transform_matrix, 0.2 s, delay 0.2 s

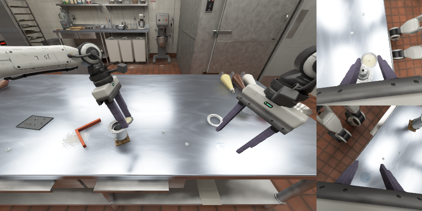R 402 -232 184, 6 30 -95, 85 48 20, 72. L 511 131 159, -11 -31 -95, -99 -3 12, 55. Base. Head 0 37. Camera 157 0 503, 79 0 -61, 0 -100 0
right matrix: -0.517 0.854 0.055 0.402 0.826 0.480 0.295 -0.232 0.226 0.198 -0.954 0.184; gripper: 0.072
left matrix: 0.063 -0.992 -0.105 0.511 -0.952 -0.028 -0.305 0.131 0.300 0.119 -0.946 0.159; gripper: 0.055
base: 0.000 0.000 0.000
head: 0.000 0.652

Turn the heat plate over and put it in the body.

right matrix: -0.513 0.859 -0.001 0.401 0.859 0.513 0.009 -0.269 0.008 0.004 -1.000 0.169
left matrix: -0.070 -0.998 0.002 0.539 -0.997 0.070 -0.010 0.181 0.010 -0.002 -1.000 0.127; gripper: 0.052
